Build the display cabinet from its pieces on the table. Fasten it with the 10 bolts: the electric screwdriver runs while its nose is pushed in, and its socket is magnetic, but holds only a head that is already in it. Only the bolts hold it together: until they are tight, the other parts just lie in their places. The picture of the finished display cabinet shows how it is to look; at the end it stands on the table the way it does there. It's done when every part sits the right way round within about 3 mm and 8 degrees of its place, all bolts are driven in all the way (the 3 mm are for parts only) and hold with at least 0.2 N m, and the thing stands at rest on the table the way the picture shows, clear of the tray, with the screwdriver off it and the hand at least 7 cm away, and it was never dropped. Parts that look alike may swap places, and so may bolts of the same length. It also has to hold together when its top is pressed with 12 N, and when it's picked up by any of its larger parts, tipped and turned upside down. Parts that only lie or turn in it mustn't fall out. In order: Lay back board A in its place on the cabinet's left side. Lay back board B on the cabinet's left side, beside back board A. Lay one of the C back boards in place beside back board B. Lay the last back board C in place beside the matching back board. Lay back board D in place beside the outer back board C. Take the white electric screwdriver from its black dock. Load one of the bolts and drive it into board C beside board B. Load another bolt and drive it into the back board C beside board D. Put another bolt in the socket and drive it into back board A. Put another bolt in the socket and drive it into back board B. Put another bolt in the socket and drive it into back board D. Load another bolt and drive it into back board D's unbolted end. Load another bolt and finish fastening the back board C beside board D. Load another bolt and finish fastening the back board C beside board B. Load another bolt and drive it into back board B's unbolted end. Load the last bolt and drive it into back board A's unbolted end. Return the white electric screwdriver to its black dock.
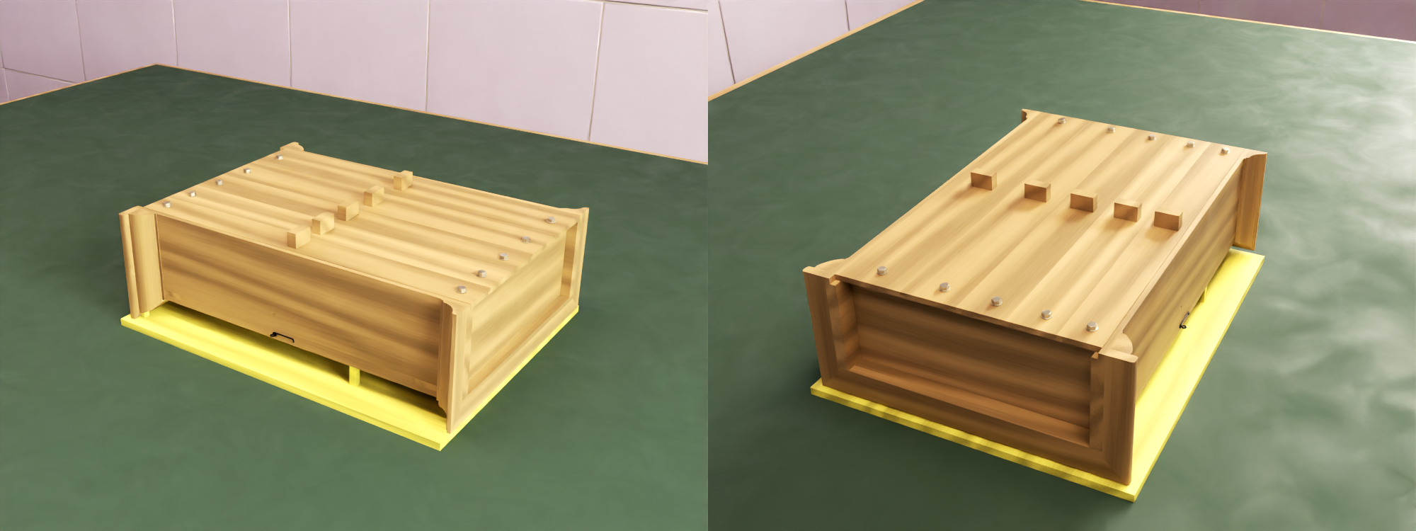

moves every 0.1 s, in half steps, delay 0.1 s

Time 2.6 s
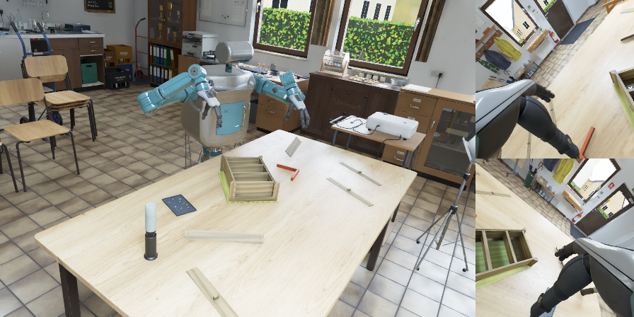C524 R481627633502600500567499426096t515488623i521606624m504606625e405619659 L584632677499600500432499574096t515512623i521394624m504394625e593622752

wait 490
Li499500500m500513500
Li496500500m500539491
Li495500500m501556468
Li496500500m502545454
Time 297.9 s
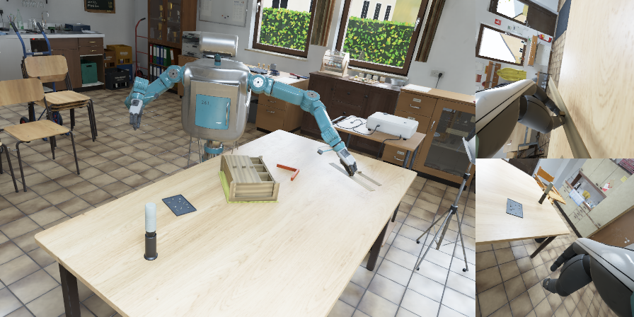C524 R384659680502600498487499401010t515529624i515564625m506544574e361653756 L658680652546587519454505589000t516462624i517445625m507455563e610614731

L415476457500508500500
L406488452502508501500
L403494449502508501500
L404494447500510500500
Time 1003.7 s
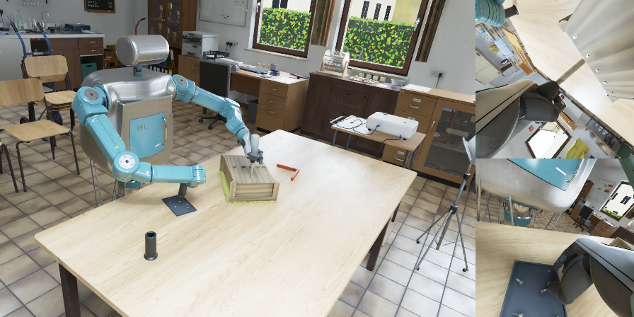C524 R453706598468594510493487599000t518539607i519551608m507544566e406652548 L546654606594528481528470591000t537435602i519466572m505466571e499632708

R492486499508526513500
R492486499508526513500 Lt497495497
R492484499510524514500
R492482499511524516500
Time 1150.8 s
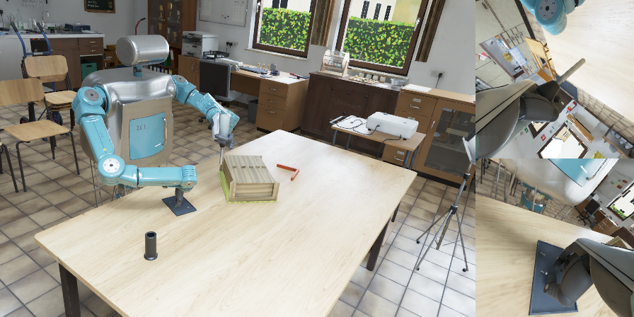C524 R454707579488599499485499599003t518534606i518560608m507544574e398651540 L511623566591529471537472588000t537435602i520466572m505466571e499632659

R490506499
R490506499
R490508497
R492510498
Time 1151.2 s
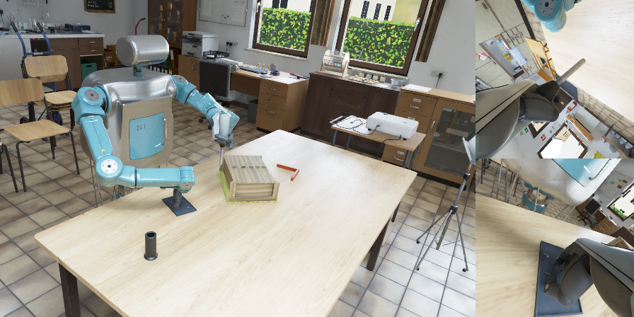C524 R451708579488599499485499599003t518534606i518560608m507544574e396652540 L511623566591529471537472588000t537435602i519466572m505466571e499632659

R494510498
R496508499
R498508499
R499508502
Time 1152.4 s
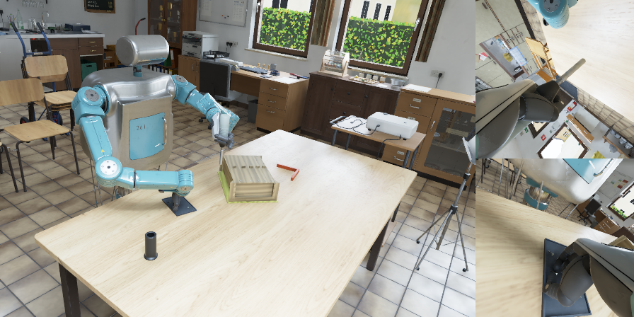C524 R451712579488599499485499599003t518534606i518560608m507544574e396653540 L511623566591529471537472588000t537434601i519466572m505466571e499632659

Lt498496499
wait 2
Lt497496498
hold
Ri499501500
Rt500505500i500496500
hold
Ri501495500
R500502500i501495500 Li502490484
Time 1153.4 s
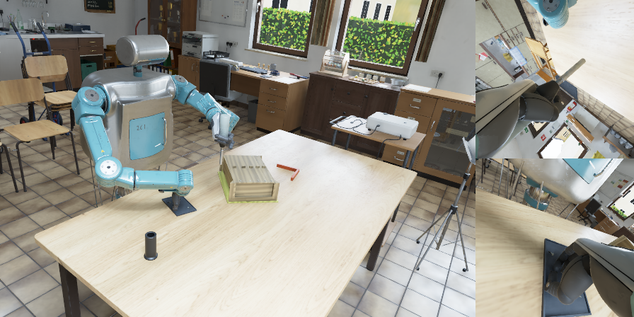C524 R451712579488599499485499599000t518538606i519556608m507544574e396653540 L511623566591529471537472588000t537435602i519466572m505466571e499632659

Ri501495500
Rt500501500
Rt500503500
Rt500500499
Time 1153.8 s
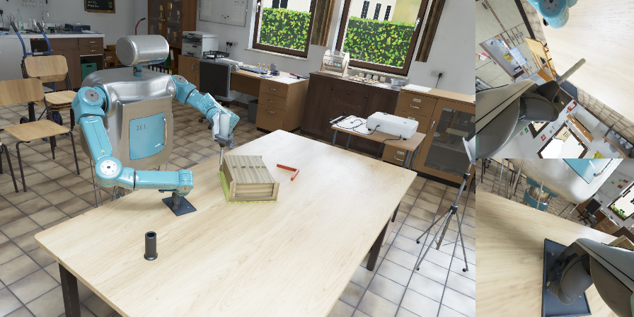C524 R451712579488599499485499599000t518539606i520552608m507544574e396653540 L511623566591529471537472588000t537435602i519466572m505466571e499632659

Rt500501499i500498499m500500497
hold
R498498499t500503499i500497499m500500497
R500494500m500500497
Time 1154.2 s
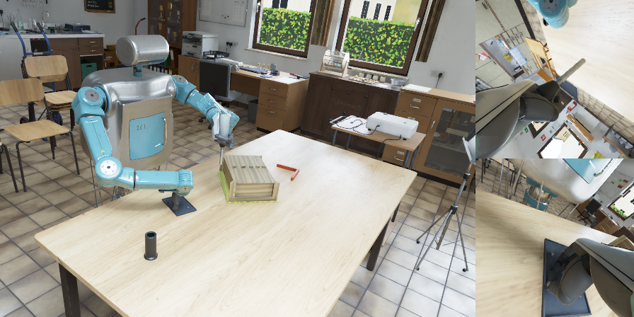C524 R451712579488599499485499599000t518539606i519552608m507544571e396653540 L511623566591529471537472588000t537435602i519466572m505466571e499632659

R500488500m500500497
R500480500m500500497
R500480500m500500497
hold
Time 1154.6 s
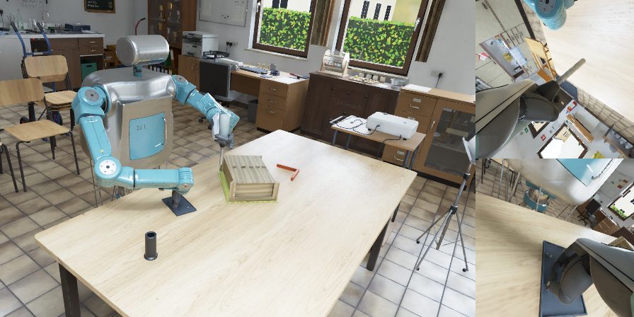C524 R451708579488599499485499599000t518539606i519551608m507544567e396652539 L511623566591529471537472588000t537435602i519466572m505466571e499632659

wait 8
Lt497497497
hold
hold
R506496502504498495500 L499498502
R511492504508496488500t500502499 L499498504
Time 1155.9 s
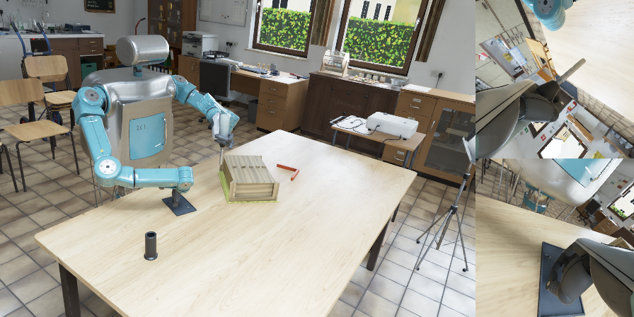C524 R451708579489599499485499599000t518539606i519551608m507544566e396652539 L511623566591529471537472588000t536434600i519466572m505466571e499632659

R520486504513496481500
R526480504516496478500 Lt498497499
R530478506516496476500
R530480506515496473500 L498498499t498497500
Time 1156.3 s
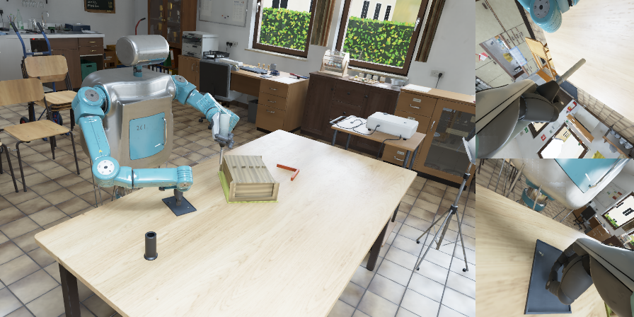C524 R456705580503600509481492598000t518539606i519551608m507544566e394653539 L511623566591529471537472588000t536434601i519466572m505466571e499632659

R532478506513496473500
R534474505513496473500
R534474505513496473500
R533476502513498473500 L498500499
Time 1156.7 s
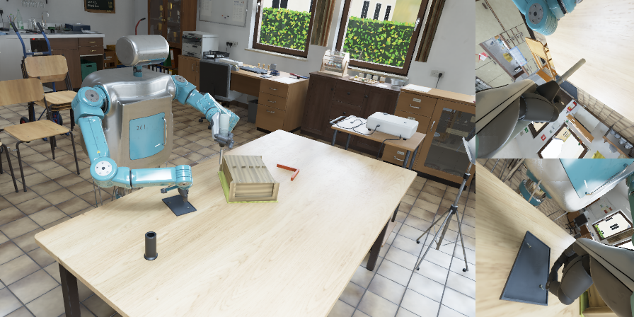C524 R464699582523595519475486596000t518539606i519551608m507544566e393654539 L511623566591529471537472588000t537435602i519466572m505466571e499632659

R532474500511498472500 L498500499
R532472498512498470500 L500500500t497496497
R533470496512498470500
R533468496509500471500 L499498502500500500500
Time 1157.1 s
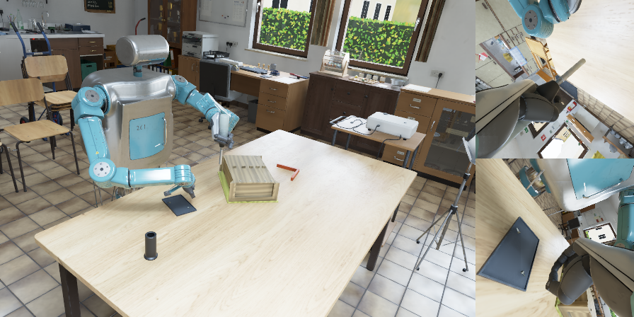C524 R472693582542586528471484594000t518539606i519551608m507544566e392655539 L511623566591529471537471588000t537435602i519466572m505466571e499632659

R533464496507500471500 L499496502
R535462495507500471500 Li503490483
R534462492507500471500
R530462491508502469500 L501498498
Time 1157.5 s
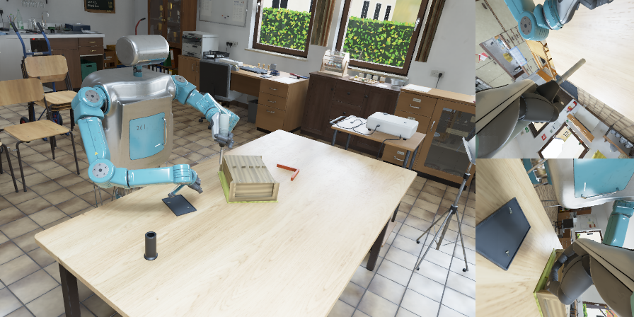C524 R481685581559574533467485593000t518539606i519551608m507544566e392655540 L511623566592528471537471589000t536435601i520466572m505466571e499632659

R527462490508502469500 Lt497497499
R528460490506502470500 Lt498499500
R529460488506504470500 Lt498500500
R530460487506504470500
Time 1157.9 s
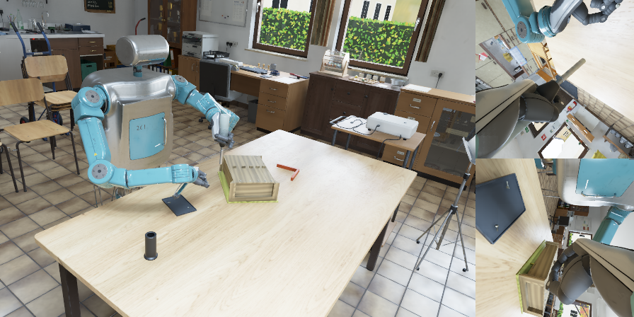C524 R488675579574557535465488593000t518539606i519551608m507544566e392656541 L511622566592528471537471589000t537435602i520466572m506466571e499632659

R528458484504504470500 Lt498499500
R526454483504506470500e501498498 L499498497
R525454483504506470500
R523454480501508471500
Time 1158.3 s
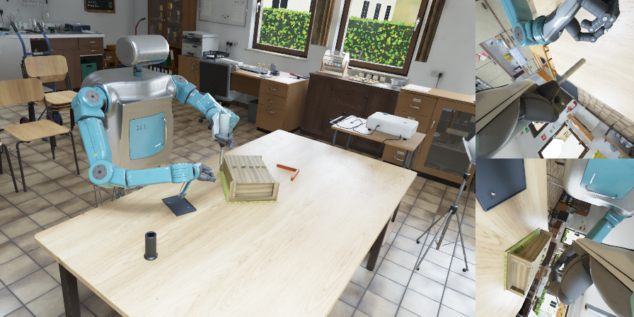C524 R494665575586537534466493594000t518539606i519551608m507544566e392656541 L511622566592528471537471589000t537436602i520466572m506466571e498632659

R519458481502506475500
R514466483502506480500 Li502490484
R508480490500504487500
hold
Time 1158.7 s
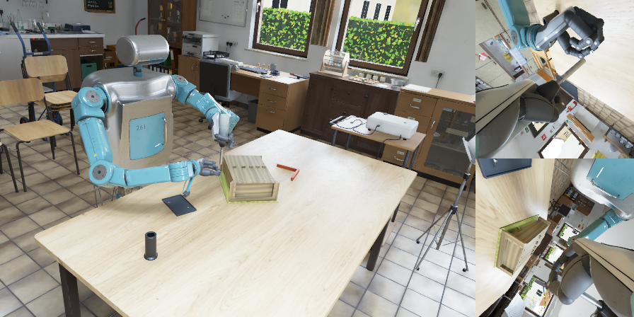C524 R498656571593522530470498595000t518539606i519551608m507544566e392657542 L511622565592528471537471589000t537436602i520466572m506466571e498632659

R500500500501500498500
Ri500498498
R498500499 Lt497497499
hold
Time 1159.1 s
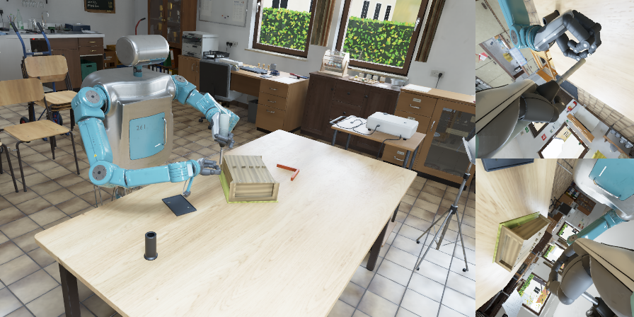C524 R498656571593520530470498595000t518539606i519551608m507544566e392657542 L511622565592528471537471589000t537436602i520466572m506466571e498632659

hold
Lt496497498
hold
Lt497497499
Lt498499500
Lt499499500
hold
hold
Li502490484
hold
Lt497497499m500492484
hold
hold
Lt496497498
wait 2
Lt498498500
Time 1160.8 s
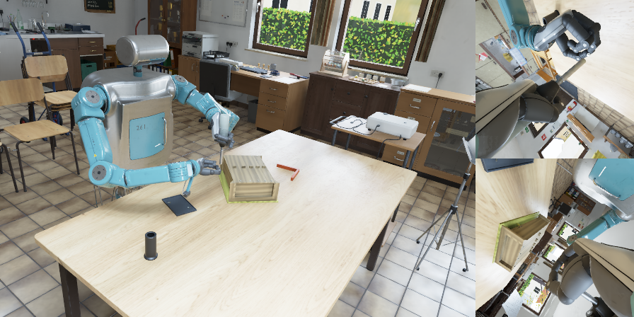C524 R498656570593520530470498595000t518539606i519551608m507544566e392657542 L511622565592528471537471589000t536436602i519466572m505466571e498632659

Lt499499500
hold
hold
Lm501492484
R500500500 Lt498498499
Lt497497499
hold
Lt497497498
hold
Lt498498499
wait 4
Lt497497499
hold
hold
Lt498498499
hold
hold
hold
L498498499502506501500
L495498496502516501500
L492498491499526502500t497497499
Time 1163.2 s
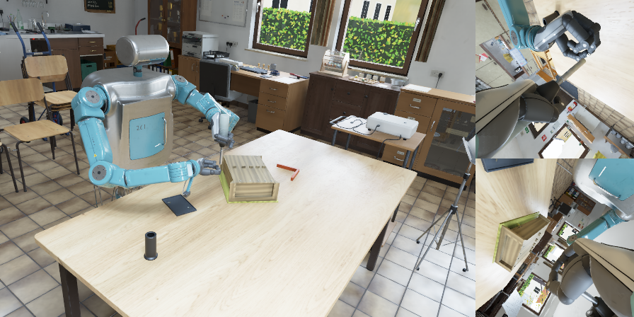C524 R498656570593520530470498595000t518539606i519551608m507544566e392657542 L511622565591528468540471587000t536436602i519466572m505466571e499632660

Ri501497498 L492498485499536502500
L492498485499536502500
L496498488499528502500t498498499
L498498493502516501500
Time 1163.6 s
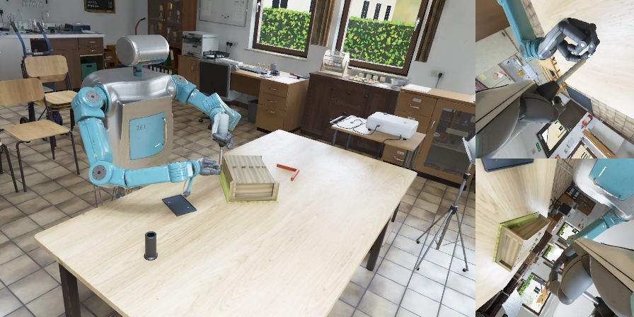C524 R498656570593520530470498595000t518539606i520551608m507544566e392657542 L509622561580528448559472576000t536436603i519466572m505466571e501631665

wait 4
Lt497497498
hold
hold
Lt498498499
hold
Lt498499500m501492484
Lt498498500
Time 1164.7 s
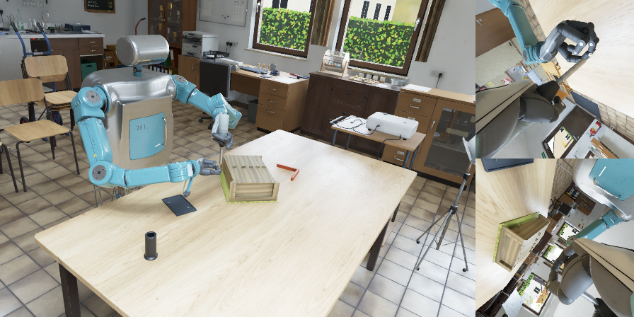C524 R498656570593520530470498595000t518539606i520551608m507544566e392657542 L509622560578528444562471573000t536436603i519466572m506466571e501631666

hold
hold
Lt497497498
Lt497496498
Rt501502500
Lt498498499
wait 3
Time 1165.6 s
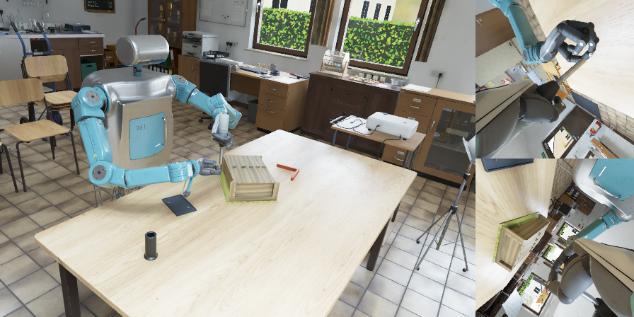C524 R498656570593520530470498595000t518539606i520551608m507544566e392657542 L509622560578528444562471573000t536436602i519466572m506466571e501631665

hold
hold
Lt497497499
hold
hold
Lt498498499
hold
hold
Rt500502499
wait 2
Lt497497498
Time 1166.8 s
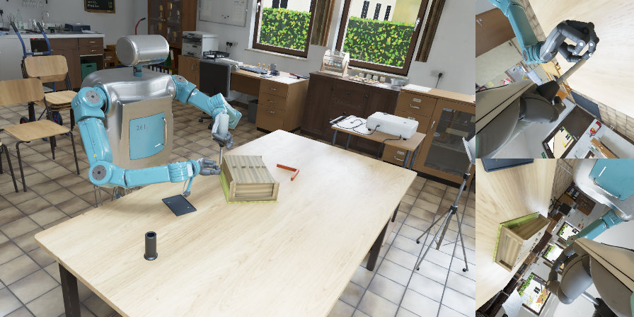C524 R498656570593520530470498595000t518539606i520551608m507544566e392657542 L509622560578528444562471573000t536436602i520466572m506466571e501631666

hold
Lt498498499
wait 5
Lt497497499
hold
hold
Lt498498499i503490484
hold
L499502502
L497512501501506503500t498498499
L496520499501508503500
L500520500500506500500i502490484
L500516500t498498499
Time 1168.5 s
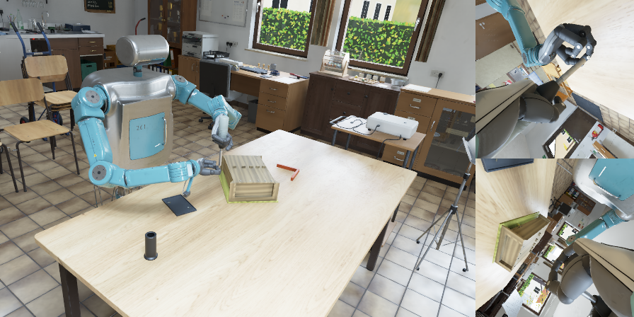C524 R498656570593520530470498595000t518539606i520551608m507544566e392657542 L508625560576528441565471570000t536437602i520466572m506466571e501632668

L500510500
L500504500501496503500
L499500502
L497500501502496501500
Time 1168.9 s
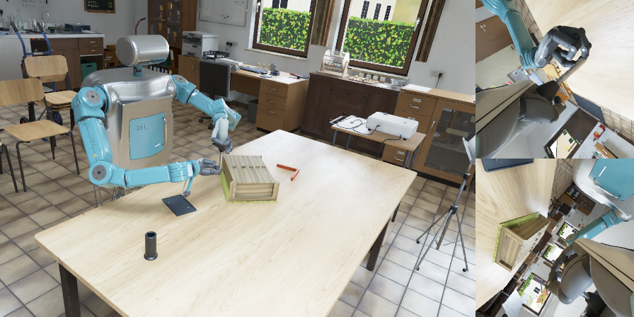C524 R498656570593520530470498595000t518539606i520551608m507544566e392657542 L509627560576528442564471571000t536436602i520466572m506466571e501633668

L499500502502496501500
hold
R500498500 L499498502499496502500m500492484
L499500502
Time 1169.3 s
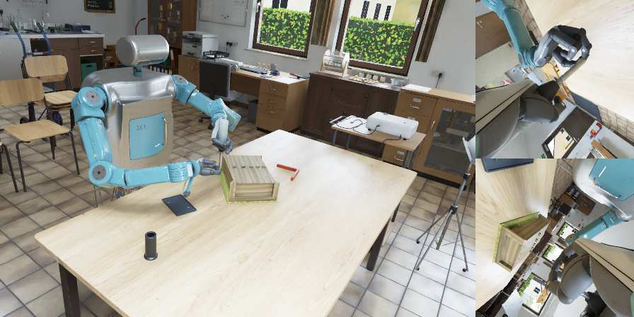C524 R498656570593520530470498595000t518539606i520551608m507544566e392657542 L509627561578528444563471572000t536436602i520466572m506466571e500634667

L499500502502496501500
L499500502
L499494502
L499488502
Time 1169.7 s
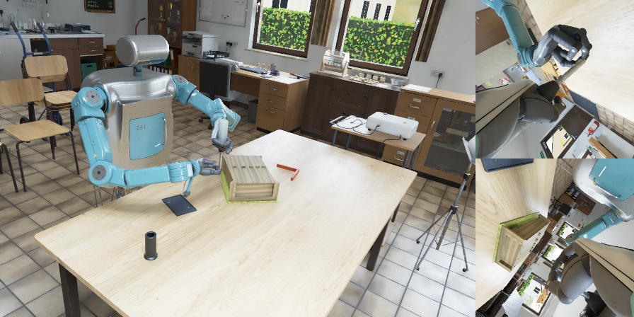C524 R498656570593520530470498595000t518539606i520551608m507544566e392657542 L509628561579528446561471574000t536436602i520466572m505466571e500634667

L500480500
L500478500
L500480500
Rt500502499i500498499 L499482502
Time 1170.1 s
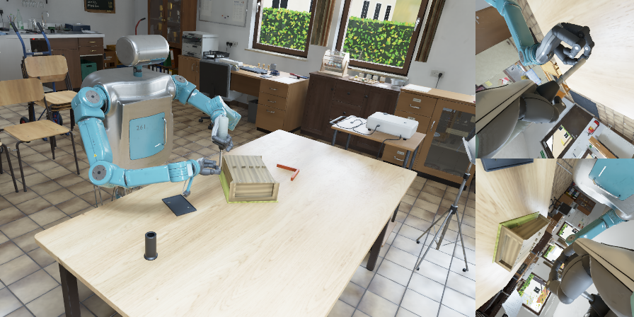C524 R498655570593520530470498595000t518540606i520550607m507544566e392657542 L509624561579528446561471574000t536436602i520466572m505466571e501632666

Lm501492484
hold
hold
hold
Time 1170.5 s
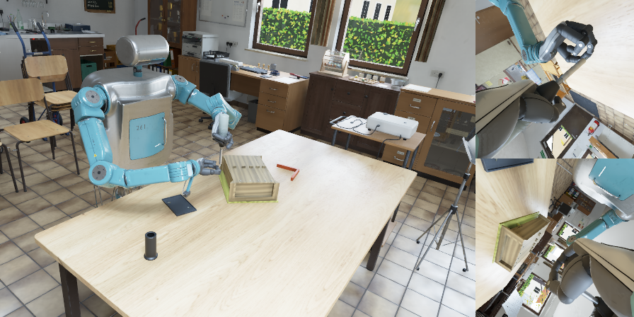C524 R498656570593520530470498595000t518540606i520550607m507544566e392657542 L509622561579528446561471574000t536436602i520466572m506466571e501631666

hold
R500500500
hold
Li501490484
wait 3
Lt497497499i502490484
hold
hold
Lt497496498
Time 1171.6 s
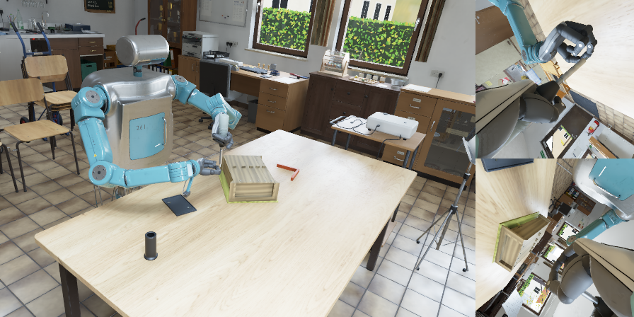C524 R498656570593520530470498595000t518540606i520550607m507544566e392657542 L509622561579528446561471574000t536436603i519466572m505466571e501631666

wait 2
Lt496496498
Lt496495498
hold
Lt499498499
hold
Li503490484
hold
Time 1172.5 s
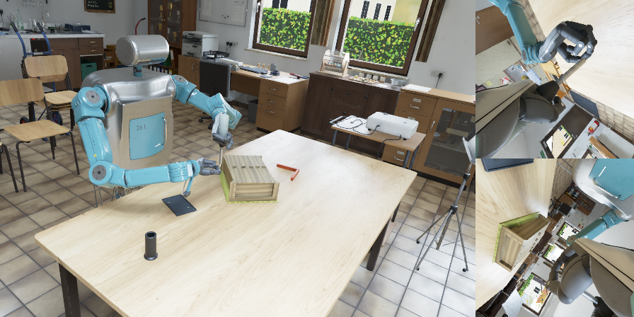C524 R498656570593520530470498595000t518540606i520550607m507544566e392657542 L509622561579528446561471574000t536436603i519466572m505466571e501631666

hold
hold
Lt498498499
hold
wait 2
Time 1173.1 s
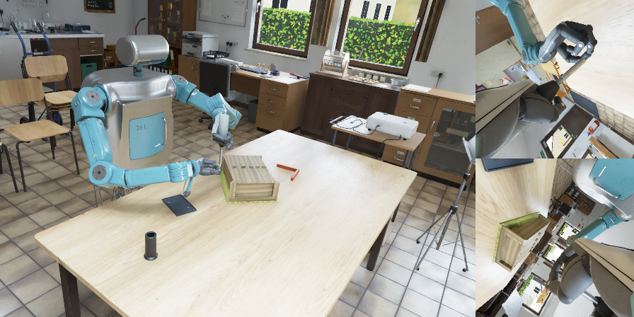C524 R498656570593520530470498595000t518540606i520550607m507544566e392657542 L509622561579528446561471574000t536437603i520466572m506466571e501631666

hold
hold
hold
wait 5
Li502490484
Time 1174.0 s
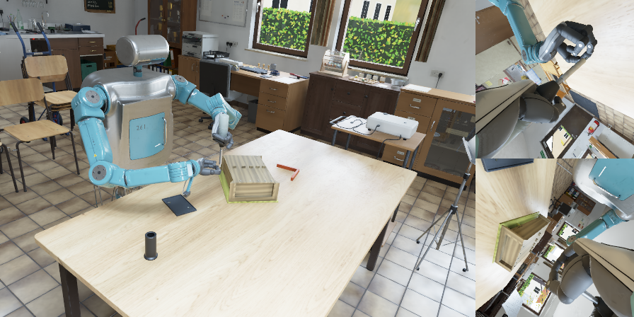C524 R498656570593520530470498595000t518540606i520550607m507544566e392657542 L509622561579528446561471574000t536437603i520466572m506466571e501631666

hold
hold
hold
hold
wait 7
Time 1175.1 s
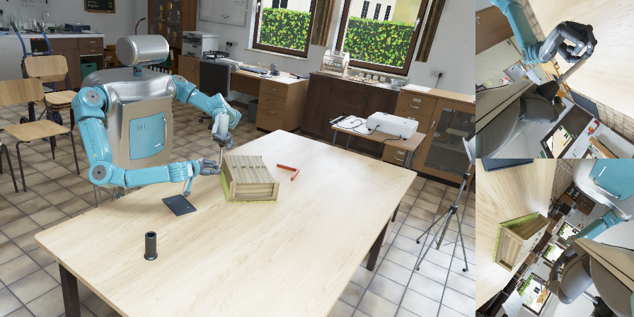C524 R498656570593520530470498595000t518540606i520550607m507544566e392657542 L509622561579528446561471574000t536437603i520466572m506466571e501631666

R482500496499500502500 L510504514501496503500
R458498488499502502500 L527510532504492501500
R436496477498514508500 L546518551506486502500
R426494467497532516500 L559522564506482502500
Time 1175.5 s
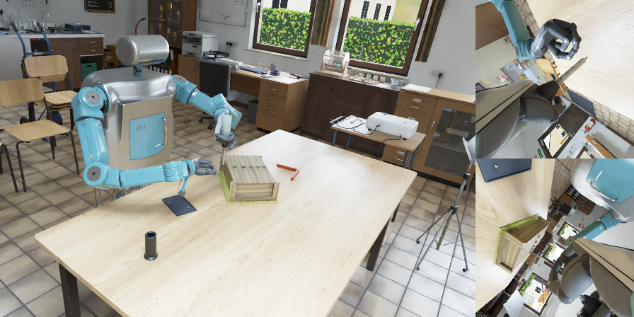C524 R490655568594524525475498597000t518540606i520550607m507544566e384659539 L515625568582530451557469577000t536437603i520466572m506466571e502632671

R428494464496546526500 L565524572508482502500
R438494465498554531500 L568524575508482502500
R447494464502558532500 L571524574508480502500
R447494462506560533500 L572524574510480503500
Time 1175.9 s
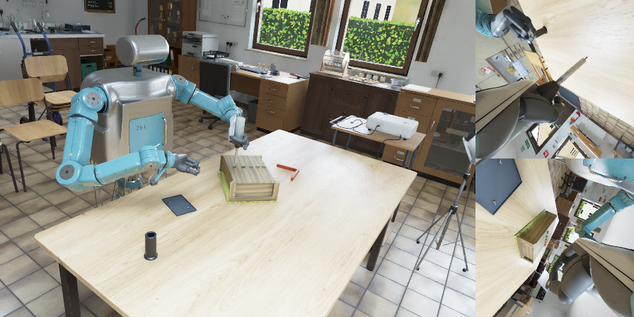C524 R476655558589544489513498599000t518540606i520550607m507544566e364655531 L530631584588532464546466582000t536437603i520466572m506466571e503632685

R448498460510560533500e471500499 L565522576510480503500i501490485
R452500461515562530500 L556522579508480502500
R452500461518564529500 L548524585507480504500
R449498458520564530500 L540526589507480504500
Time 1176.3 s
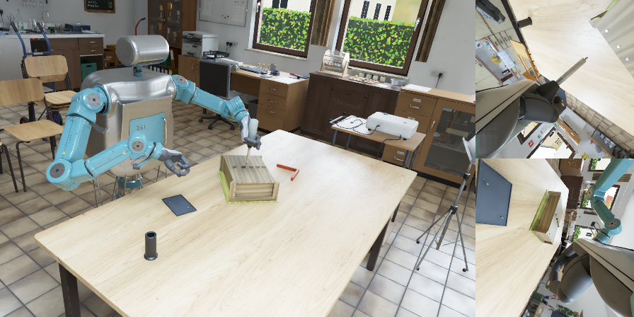C524 R463656549564565459556497583000t518540606i520550607m507544566e360656532 L543636602591535479534462586000t536437603i519466572m505466571e502631698

R449500456523562526500 L530524594507482504500t498497498
R454500455526562523500 L520522599507482504500t497496498
R453500457529562522500 L509522602507482504500i502490484
R452500455530562518500e515506507 L500522601505484504500t497496498
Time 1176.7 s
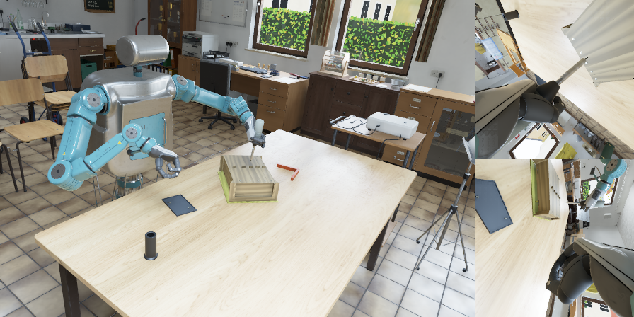C524 R451656539530582451587497549000t518540606i520550607m507544566e362656532 L548642624592538493523458588000t535436602i519466572m505466571e498627715

R449500452533562515500 L499522601505484504500
R447498451534562511500 L497520600507482504500
R449498452534562507500 L498520602507482504500t497496498m500492484
R453500451535562503500e482492492 L497520606505484504500t497495497
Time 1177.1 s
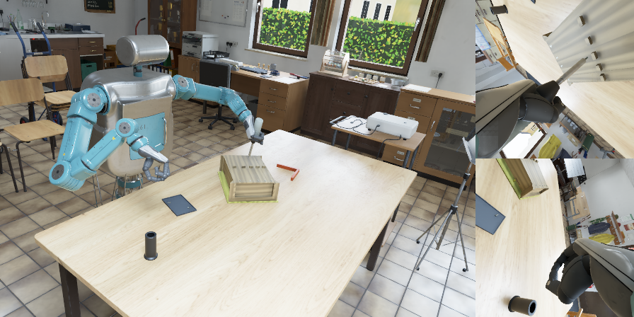C524 R438656529504594466600497504000t518540606i520550607m507544566e361657533 L548646647592539506513455588000t535436602i519466572m505466571e490617733

R452502453534562499500e456474479 L498522609504484506500
R448502453533560494500e442470479 L499520605506484506500i503490484
R447502457530556491500e437474486 L500524590504486506500t497495497
R454500462526548492500 L498530571503488503500t497496498m501492484
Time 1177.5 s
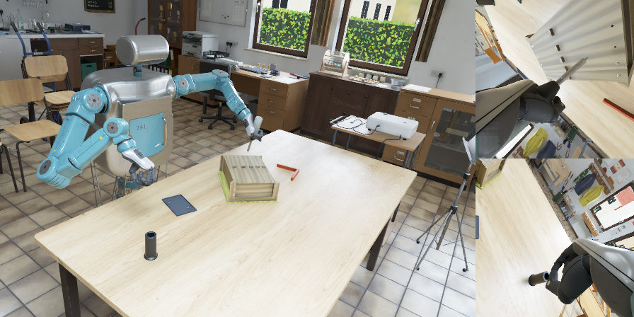C524 R427657521498599490591497459000t518540606i520550607m507544566e350652529 L548652669589541518504452588000t535436602i519465572m505465571e479598744

R464498469520536492500 L498532546503492503500t499498499
R475500479513526494500 L498532520t499499500
R487502489505514497500 L498522506
hold
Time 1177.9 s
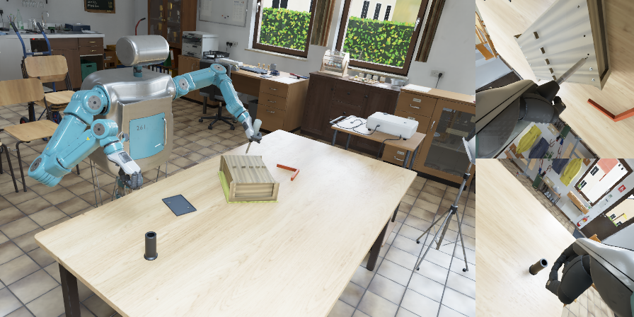C524 R422657517502600501581498441000t518540606i520550607m507544566e345653531 L548658676589541521502451587000t536437603i520466572m505466571e478596744

R499500497500500500500
R500498500 L500498500499500502500
hold
R500500500
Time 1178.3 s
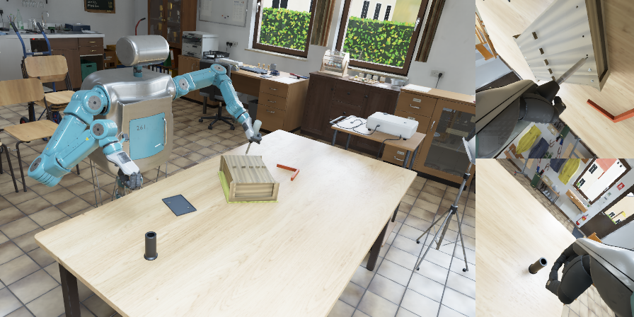C524 R422657517502600501581498441000t518540606i520550607m507544566e345653531 L548658676588542521502451587000t536437603i520466572m505466571e478596744

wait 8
Li502490484
hold
hold
hold
hold
Lt498497498
hold
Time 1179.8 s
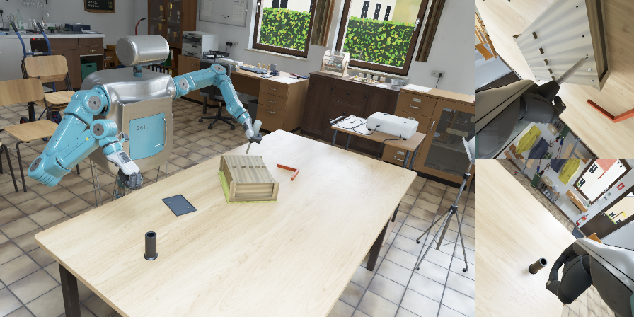C524 R421657516502600501581498441000t518540606i520550607m507544566e345653531 L548658676588542521502451587000t536436602i519466572m505466571e478596744

Lt497496498
hold
Lt497497499
Lt498498499
hold
Lm501492484
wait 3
Lt498497499
Lt497497499
hold
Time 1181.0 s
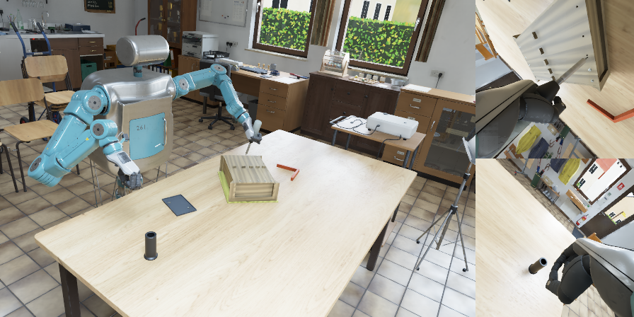C524 R421657516502600501581498441000t518540606i520550607m507544566e345653531 L548658676588542521502451587000t536437603i519466572m506466571e478596744

hold
Lt498498499
hold
Lt499498499
hold
L497502497
L496504494
